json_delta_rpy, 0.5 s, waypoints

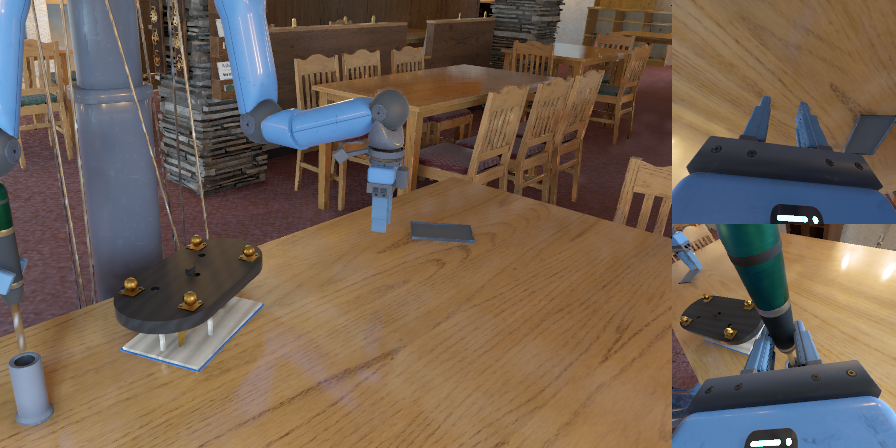R 517 -330 217, 46 77 -45, 86 -52 0, 30. L 441 340 117, 0 -1 -100, -64 77 -1, 37. Base. Camera 1291 -403 573, -74 55 -38, 58 81 3

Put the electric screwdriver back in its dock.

{"right": {"position": {"x": 0.8, "y": 0.3, "z": -29.2}, "rotation": {"roll": 0.1, "pitch": -0.1, "yaw": 0.0}, "grip": 0.00}, "left": {"position": {"x": -0.2, "y": 0.2, "z": 0.1}}}
